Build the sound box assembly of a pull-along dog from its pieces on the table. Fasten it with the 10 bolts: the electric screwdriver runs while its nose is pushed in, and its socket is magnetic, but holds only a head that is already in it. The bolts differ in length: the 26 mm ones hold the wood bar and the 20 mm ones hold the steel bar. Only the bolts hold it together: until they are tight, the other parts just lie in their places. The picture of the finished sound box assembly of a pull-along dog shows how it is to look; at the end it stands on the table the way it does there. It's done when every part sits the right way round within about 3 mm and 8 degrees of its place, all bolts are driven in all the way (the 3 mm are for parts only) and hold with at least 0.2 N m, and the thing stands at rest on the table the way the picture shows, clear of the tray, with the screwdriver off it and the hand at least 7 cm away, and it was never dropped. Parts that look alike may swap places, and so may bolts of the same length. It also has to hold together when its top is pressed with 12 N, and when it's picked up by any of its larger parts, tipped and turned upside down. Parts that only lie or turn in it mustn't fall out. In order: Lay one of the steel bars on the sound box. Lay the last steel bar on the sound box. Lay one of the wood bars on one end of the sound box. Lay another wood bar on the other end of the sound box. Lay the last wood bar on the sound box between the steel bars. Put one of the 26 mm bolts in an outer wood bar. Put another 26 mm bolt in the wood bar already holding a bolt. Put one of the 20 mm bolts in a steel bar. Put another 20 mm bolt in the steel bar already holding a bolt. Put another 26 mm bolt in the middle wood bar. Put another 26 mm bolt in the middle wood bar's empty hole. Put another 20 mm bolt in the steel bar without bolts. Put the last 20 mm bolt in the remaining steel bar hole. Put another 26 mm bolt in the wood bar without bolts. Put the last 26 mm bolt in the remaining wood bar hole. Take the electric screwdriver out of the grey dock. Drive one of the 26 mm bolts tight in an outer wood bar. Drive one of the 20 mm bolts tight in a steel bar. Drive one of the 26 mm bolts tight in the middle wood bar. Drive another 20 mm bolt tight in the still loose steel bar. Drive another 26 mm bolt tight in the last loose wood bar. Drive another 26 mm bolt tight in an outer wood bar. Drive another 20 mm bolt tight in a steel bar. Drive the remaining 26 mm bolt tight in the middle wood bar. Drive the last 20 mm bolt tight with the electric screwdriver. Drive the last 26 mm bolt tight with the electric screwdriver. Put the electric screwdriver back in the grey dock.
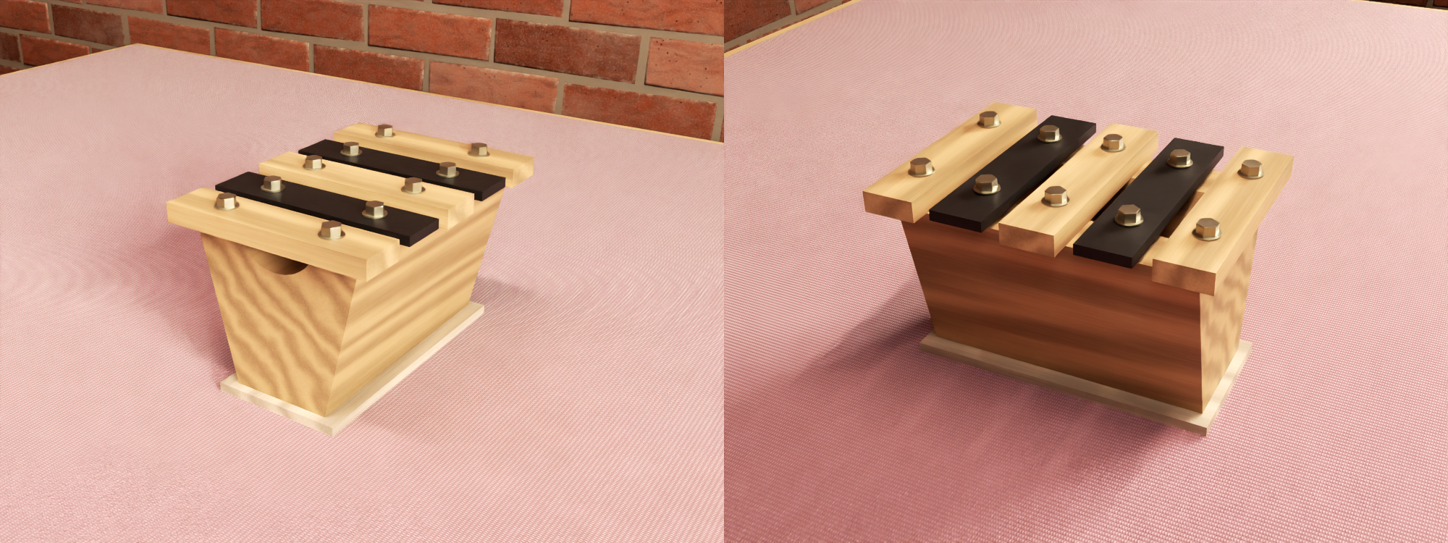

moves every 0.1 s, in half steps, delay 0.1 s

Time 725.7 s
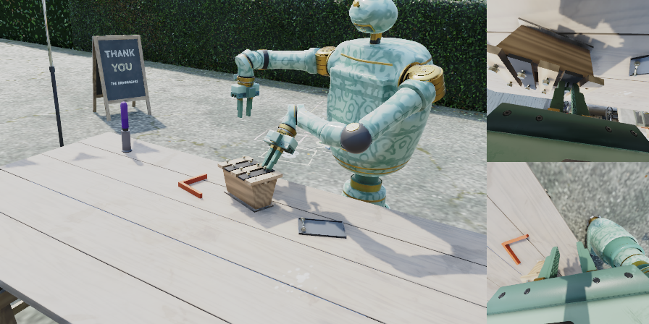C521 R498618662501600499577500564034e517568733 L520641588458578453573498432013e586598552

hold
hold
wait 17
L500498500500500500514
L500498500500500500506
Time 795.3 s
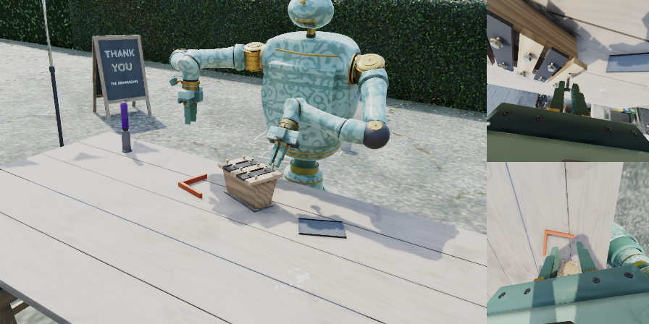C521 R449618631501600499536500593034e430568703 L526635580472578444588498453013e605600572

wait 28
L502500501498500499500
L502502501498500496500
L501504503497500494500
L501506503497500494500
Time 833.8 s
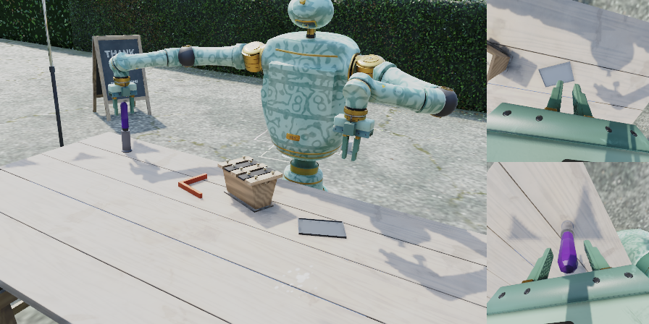C521 R366634695502600499580499560060e433567723 L582616555505600500586496450019e652572573

R501528498
R502520501 L502498501
R499512502
R500506500
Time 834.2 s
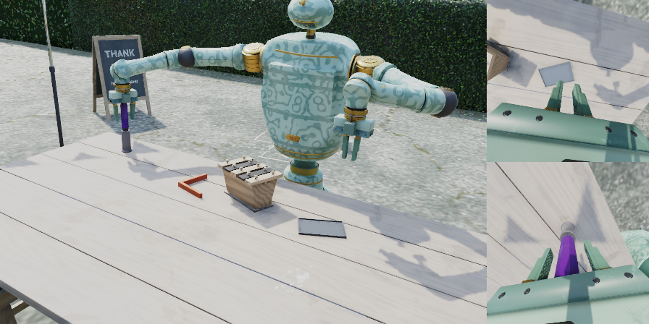C521 R366639695501600498580500561060e433568723 L582616555505600500586496450019e652572573

hold
hold
R500500500500500500480
hold
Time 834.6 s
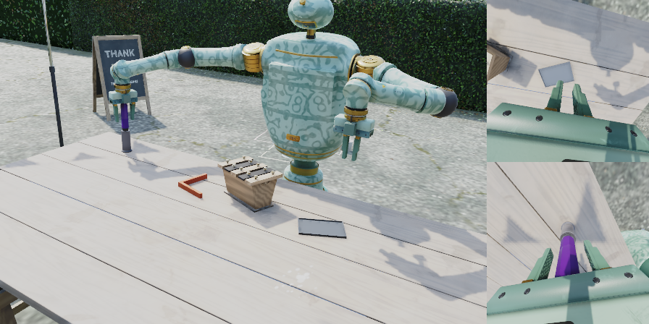C521 R366639694501600498580500561060e433568723 L582616555505600500586496450019e652572573

hold
hold
R502502501500500500460
hold
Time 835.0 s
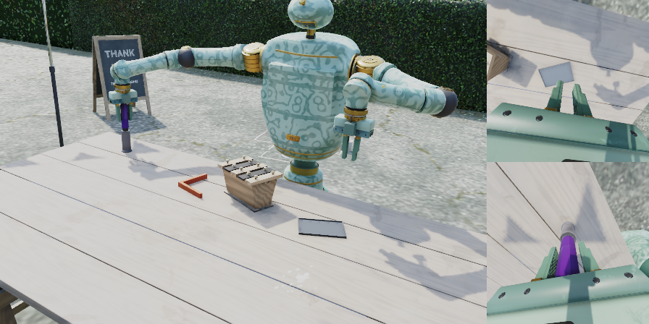C521 R366639694501600498580500561028e433568723 L582616555505600500586496450019e652572573

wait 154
R500500500
R500496500
R501486498
R500470500
R502456501
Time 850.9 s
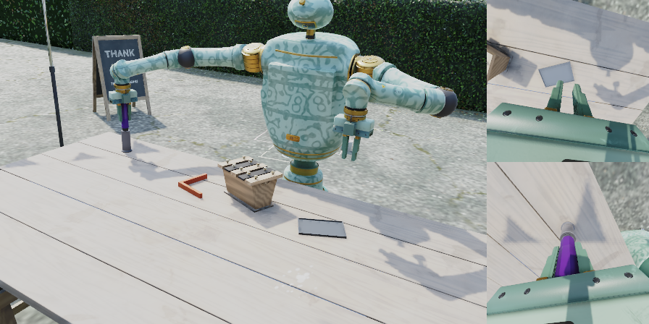C521 R366638694501600499580500561028e433568723 L582616555505600500586496450019e652572573

R503442502
R502432501
R503428499
R502430497
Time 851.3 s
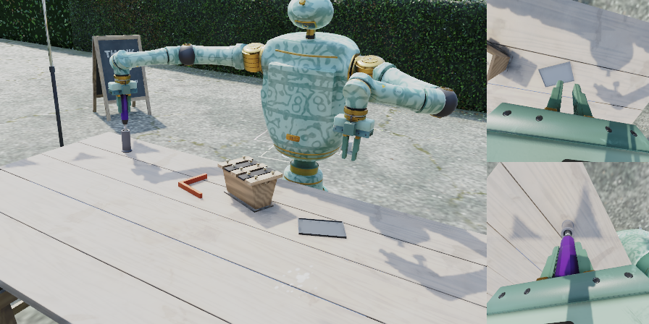C521 R366625694501600498580500561028e434565725 L582616555505600500586496450019e652572573

R502498501
hold
hold
R500496500
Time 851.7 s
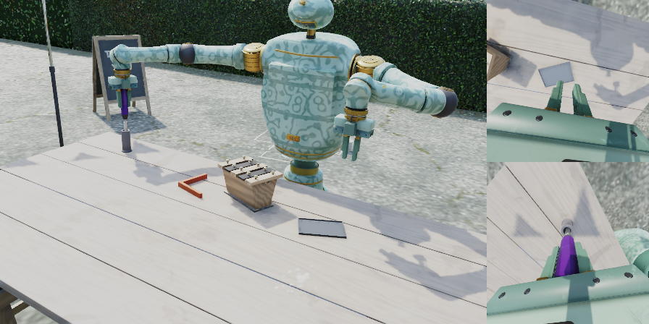C521 R366623694501600498580500561028e434565725 L582616555505600500586496450019e652572573

hold
hold
hold
hold
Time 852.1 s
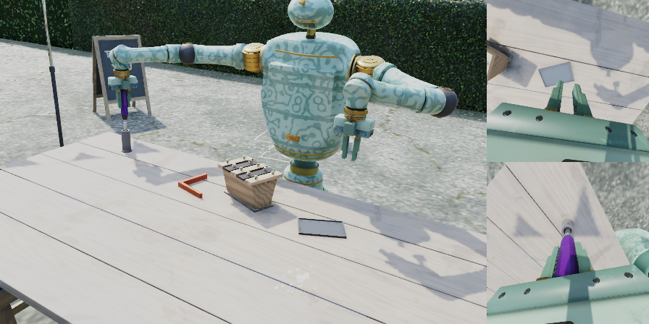C521 R366623694501600498580500561028e434565725 L582616555505600500586496450019e652572573

R502496501
hold
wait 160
R500492500
R500486500
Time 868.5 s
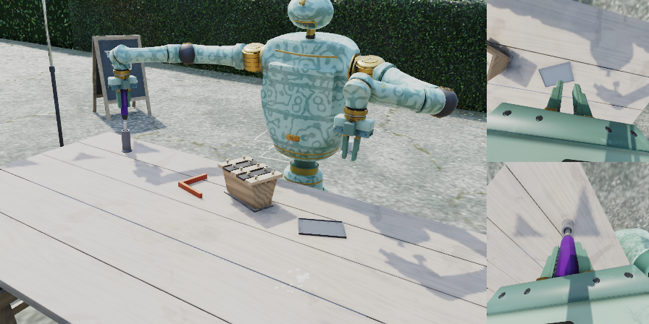C521 R366623694501600498580500561028e434565725 L582616555505600500586496450019e652572573

R501472498
R501460498
R501448498
R505444496
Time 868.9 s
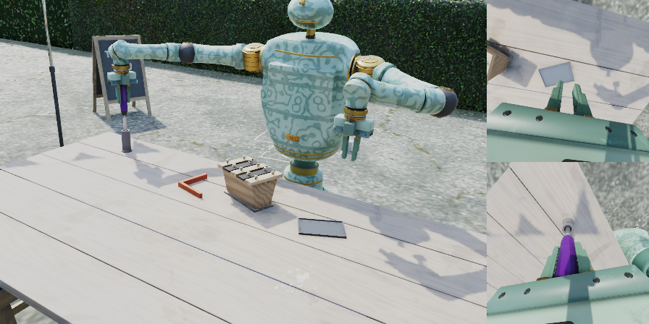C521 R366615694501600498580500561028e434563725 L582616555505600500586496450019e652572573

R516444489
R531448479
R549462464
R563474451
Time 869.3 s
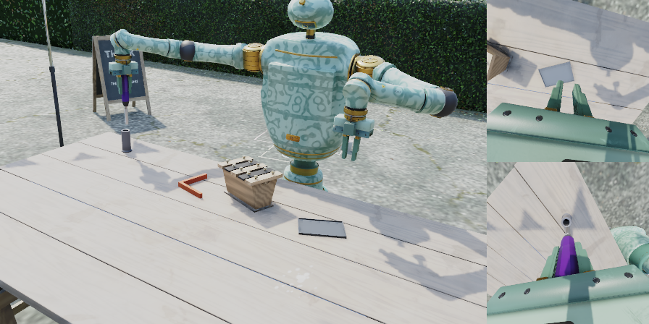C521 R371606691500600499580501560028e434562726 L582616555505600500586496450019e652572573

R573486443
R578494439
R582496435
R586492432
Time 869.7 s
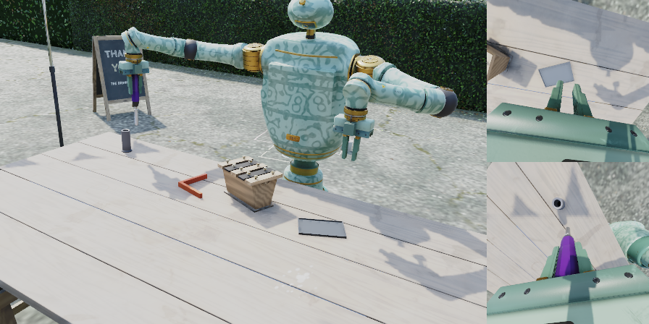C521 R388604677500600499580501560027e436561731 L582616555505600500586496450019e652572573

R586492432
R585496434
R587494435
R588492433
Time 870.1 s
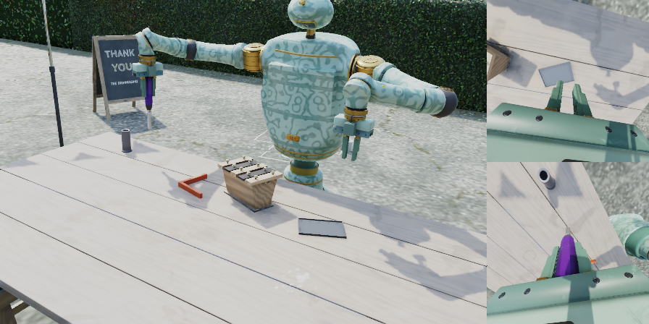C521 R405603663500600499580501560028e435561729 L582616555505600500586496450019e652572573

R589494432
R590498430e485498454
R587496431
R586492432
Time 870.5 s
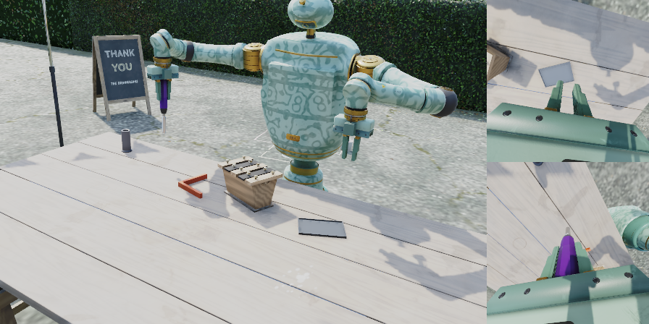C521 R423602648500600499580501560028e432562720 L582616555505600500586496450019e652571573

R588494433
R586494432
R587492435
R586490437
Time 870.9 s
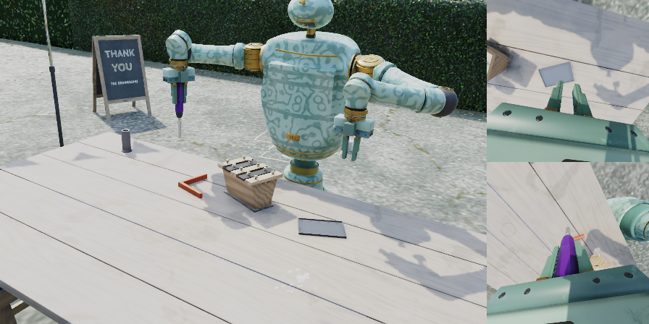C521 R439601636500600499580501560028e430562709 L582616555505600500586496450019e652571573

R587492439
R584494440
R582496439
R581496436
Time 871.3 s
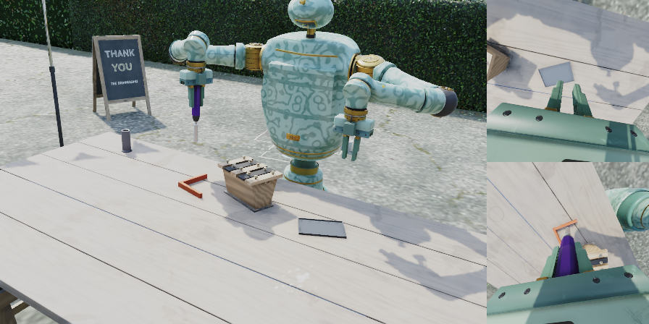C521 R456600623500600499580501560028e431560691 L582616555505600500586496450019e652571573

R578494434
R577492436
R577494441
R575498444
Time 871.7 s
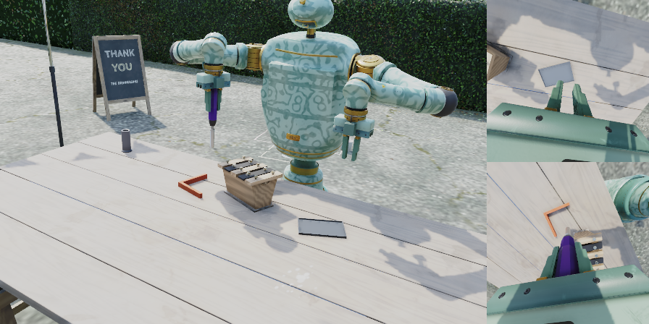C521 R475599608500600499580501560028e437556668 L582616555505600500586496450019e652571573

R561508455
R547516467
R527522481
R512524491
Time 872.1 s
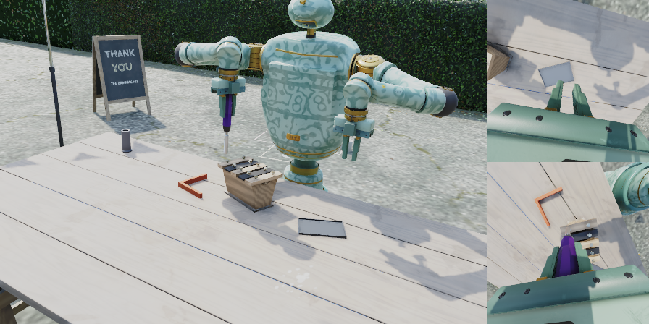C521 R485603600500600499580501561028e443557658 L582616555505600500586496450019e652571573

R505518496
R501510498
hold
R499500502
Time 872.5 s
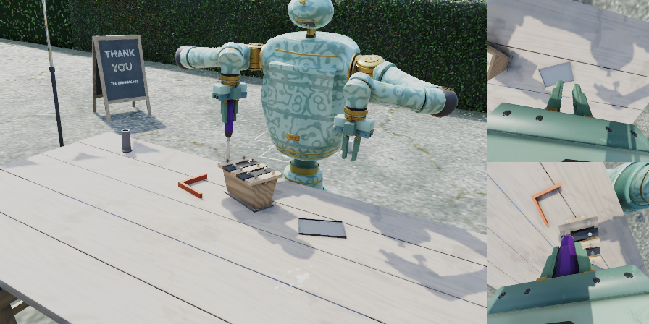C521 R486606599501600498580501561028e443559657 L582616555505600500586496450019e652571573

hold
hold
R500496500
hold
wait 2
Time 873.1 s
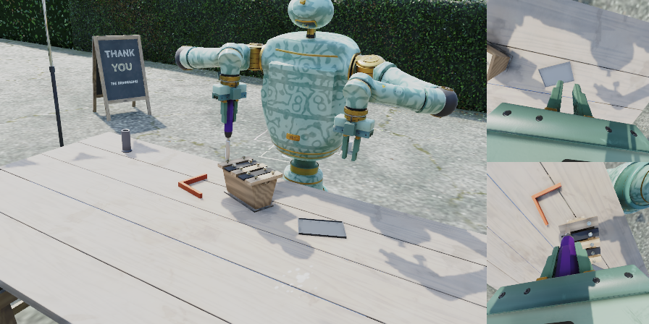C521 R486606599501600498580501561028e443559657 L582616555505600500586496450019e652571573

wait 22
R502498501
R501500498
R502500497
R504502498
hold
R502502501
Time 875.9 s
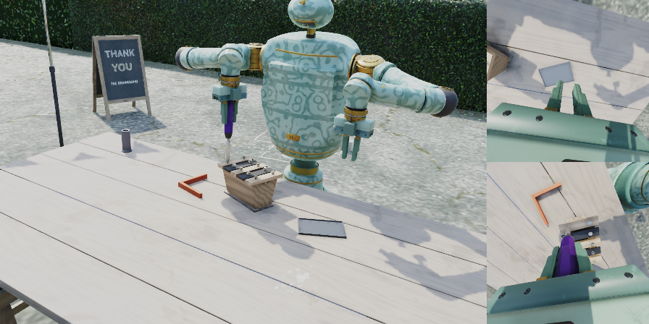C521 R486607599500600498580501560028e444560656 L582616555505600500586496450019e652571573

hold
hold
R502500501
hold
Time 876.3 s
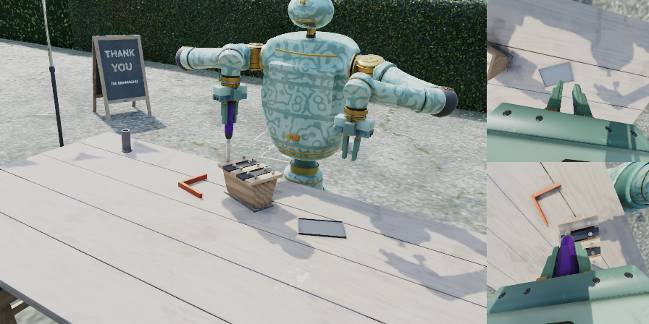C521 R486607599501600499580500561028e444560656 L582616555505600500586496450019e652571573

hold
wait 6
R500502500
R500504500
R499506502
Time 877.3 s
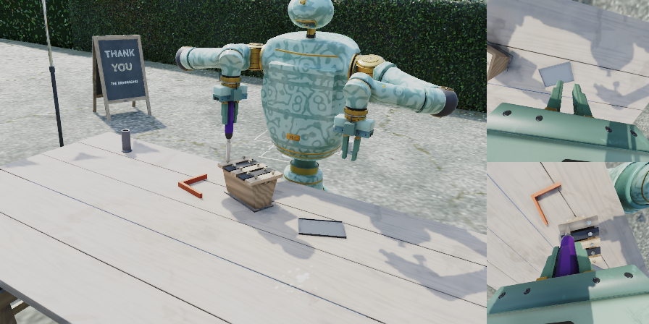C521 R486607599500600499580501561028e444560656 L582616555505600500586496450019e652571573

R499506502
R500506500
R502506501
R502506501
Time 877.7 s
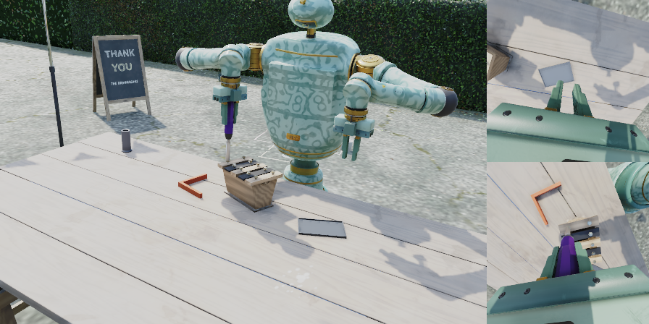C521 R486607599500600498580501560028e444560656 L582616555505600500586496450019e652571573

hold
R502506501
R502508501
hold
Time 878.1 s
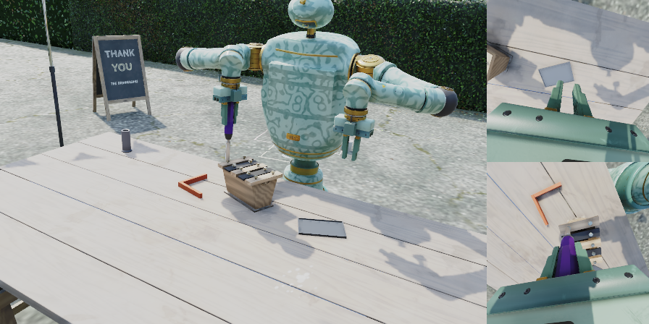C521 R486608599500600499580501561028e444560656 L582616555505600500586496450019e652571573

hold
hold
R500504500
R500506500
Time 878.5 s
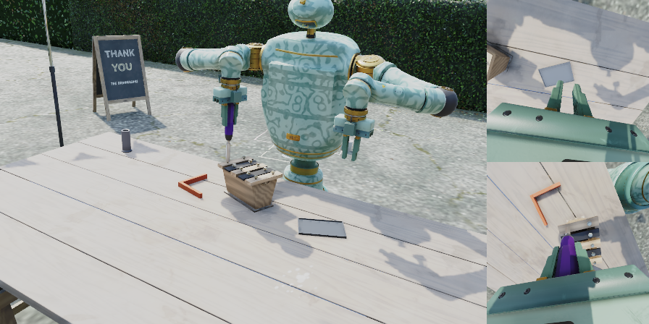C521 R486608599500600499580500561028e444561656 L582616555505600500586496450019e652571573

hold
R500506500
hold
R500506500
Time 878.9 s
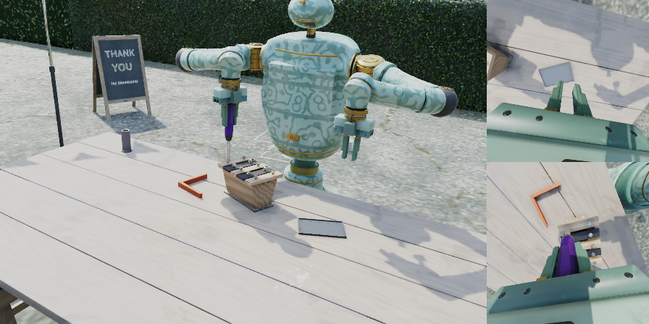C521 R486609599500600499580500561028e444561656 L582616555505600500586496450019e652571573

hold
R500506500
hold
R500506500
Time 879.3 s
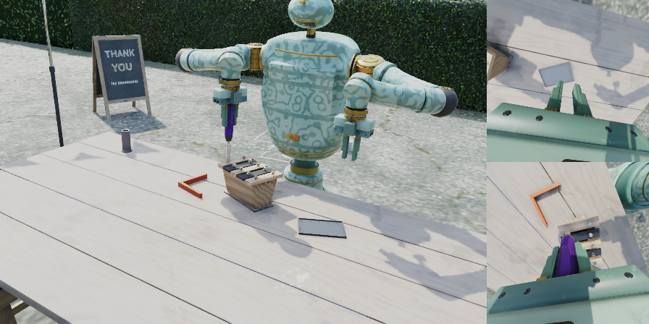C521 R486609599500600499580501561028e444562657 L582616555505600500586496450019e652571573

hold
R500506500
R500506500
hold
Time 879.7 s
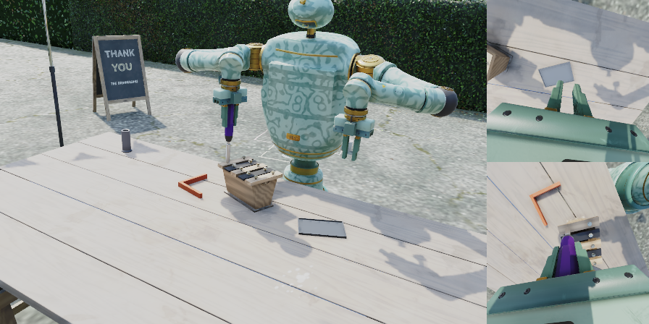C521 R486609599500600499580501561028e443562657 L582616555505600500586496450019e652571573

R501506498
hold
R500506500
R500506500
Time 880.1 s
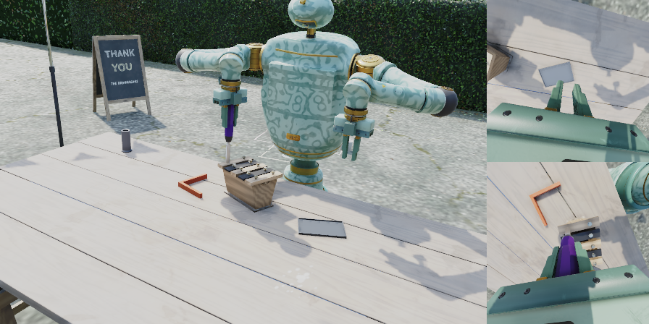C521 R486610599500600499580501561028e444562656 L582616555505600500586496450019e652571573

hold
R500506500
hold
R500506500
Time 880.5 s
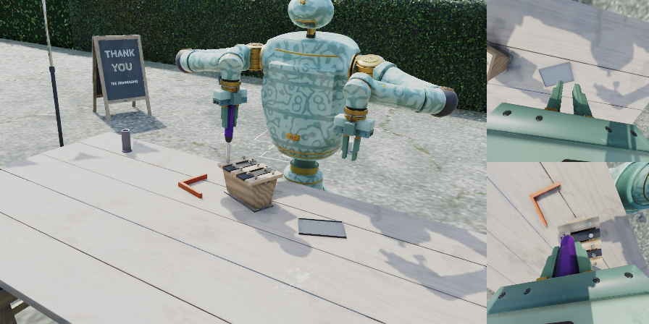C521 R486610599500600499580501561028e443562657 L582616555505600500586496450019e652571573

hold
R501506498
R501508498
hold
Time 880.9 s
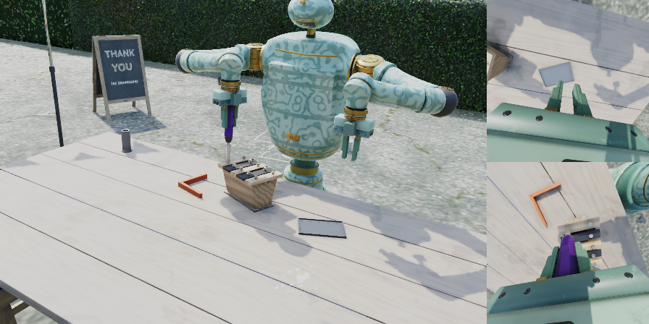C521 R486610599500600499579500561028e444562656 L582616555505600500586496450019e652571573

hold
hold
hold
R500508500
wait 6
Re503398506
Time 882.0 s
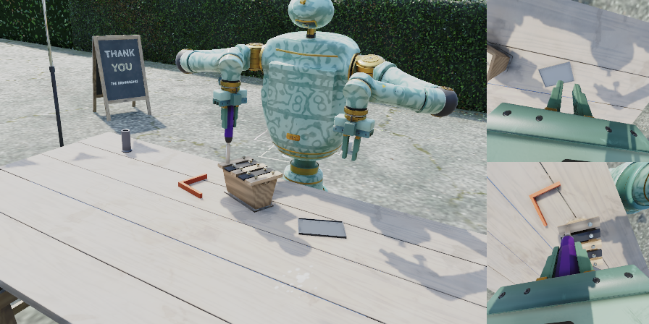C521 R486611599500600499580501560028e444562656 L582616555505600500586496450019e652571573

hold
hold
R500506500
hold
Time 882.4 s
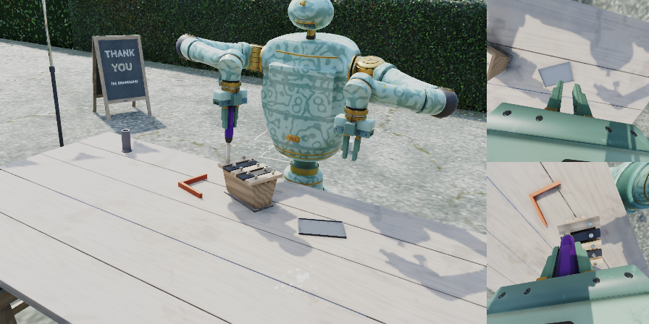C521 R486611599500600498580501561028e444549657 L582616555505600500586496450019e652572573

hold
hold
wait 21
R499502502
R497496501
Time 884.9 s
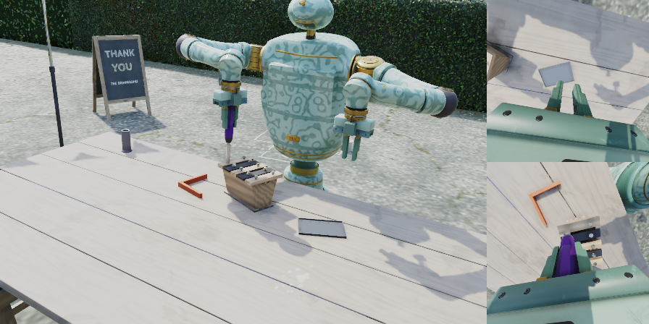C521 R486611599500600498580501561028e444549657 L582616555505600500586496450019e652572573

R501486498
R503476495
R511468485
R520468474
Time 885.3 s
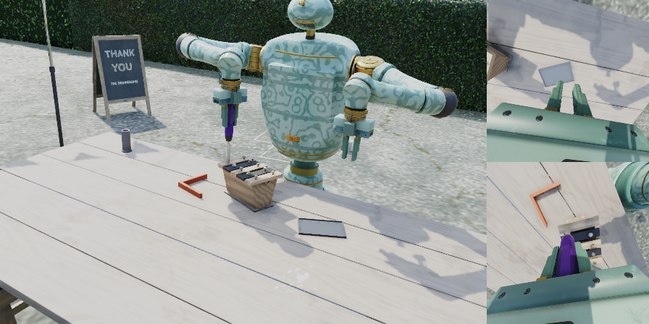C521 R486608598501600499580500560028e445547657 L582616555505600500586496450019e652572573

R524482468
R522496467
R515504474
R508504486
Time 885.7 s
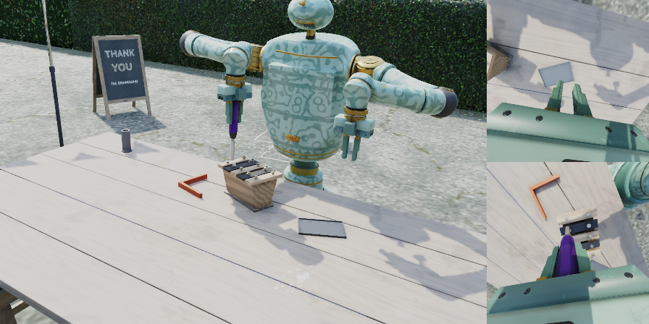C521 R491605592500600499580500561028e449545651 L582616555505600500586496450019e652572573

R505502496
hold
hold
hold
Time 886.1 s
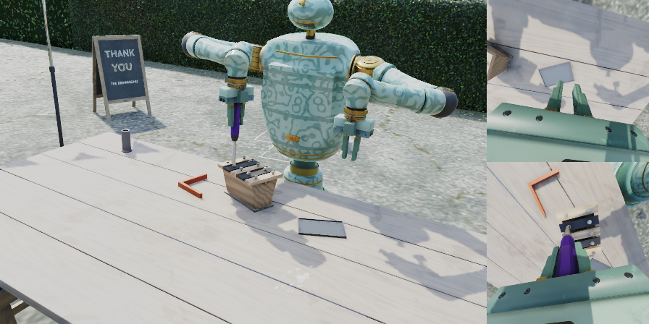C521 R492606590501600498580501561028e451546650 L582616555505600500586496450019e652572573

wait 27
R501500503
R502502504
R505504503
R505504503
R502504504
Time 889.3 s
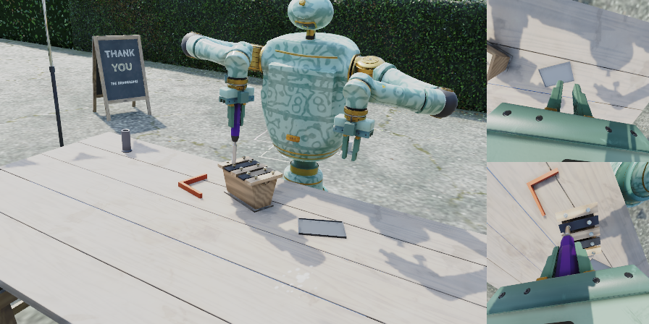C521 R492607590501600498580501560028e451546650 L582616555505600500586496450019e652572573

R501502503
hold
R502498501
hold
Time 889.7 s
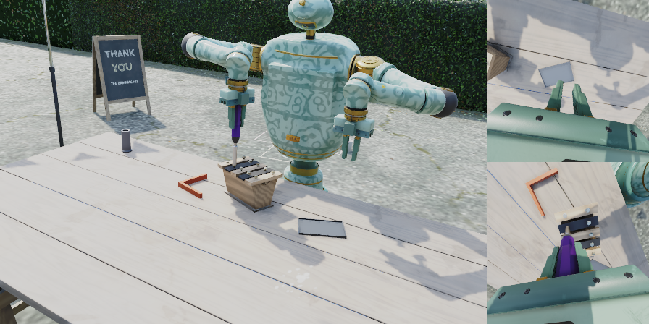C521 R493608591501600498580501560028e451547649 L582616555505600500586496450019e652572573

hold
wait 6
R501498503
R501502503
R501506503
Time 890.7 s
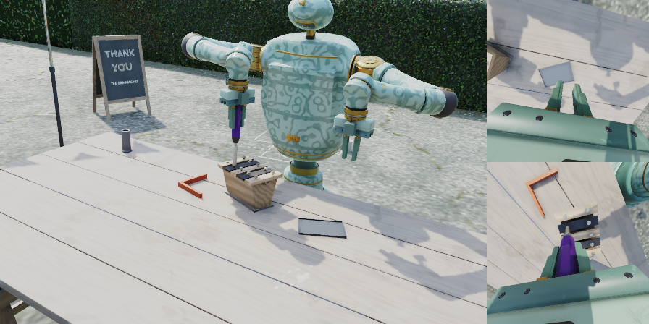C521 R493608591500600498580501561028e450547650 L582616555505600500586496450019e652572573

R502510501
R502510501
R500510500
R500508500
